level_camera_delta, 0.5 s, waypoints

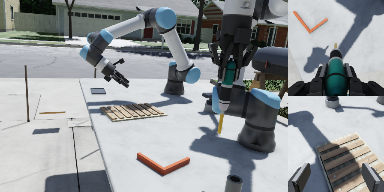R -73 302 1334, 82 57 4, 5 0 -100, 85. L 243 101 678, 1 100 1, 99 -1 13, 30. Camera 443, 2 26 96, 100 -7 0

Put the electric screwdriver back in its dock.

R500500500500500500500 L516511386499500500471
